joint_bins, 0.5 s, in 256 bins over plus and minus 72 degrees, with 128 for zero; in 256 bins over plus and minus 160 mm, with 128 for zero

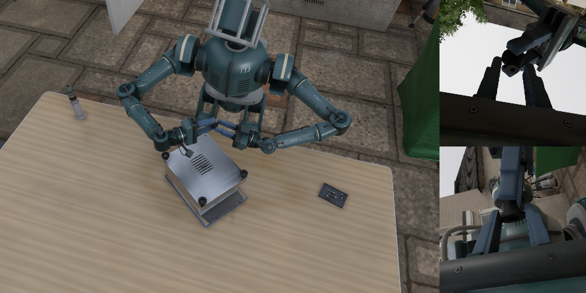R joints 79 35 -78 87 -10 79 6, 382 -13 305, -64 77 -1, 0 -1 -100, 32. L joints 85 56 -100 119 35 36 -134, 381 16 302, -1 -97 26, 100 -1 0, 29. Torso joints 315. Base. Camera 1210 154 1332, -58 -9 -81, -23 97 6

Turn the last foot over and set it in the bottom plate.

128 132 128 129 128 131 130 1 130 136 125 128 122 135 135 40 128 128 128 128
